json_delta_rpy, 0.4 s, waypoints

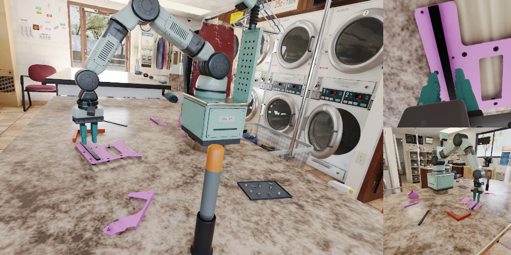R 519 8 63, 0 0 -100, -95 -31 0, 25. Camera 500 835 371, -42 -86 -28, -91 41 10

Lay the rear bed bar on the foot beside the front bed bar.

{"arm": {"position": {"x": 0.0, "y": 0.0, "z": 6.0}, "rotation": {"roll": 0.2, "pitch": 0.1, "yaw": -0.1}}}
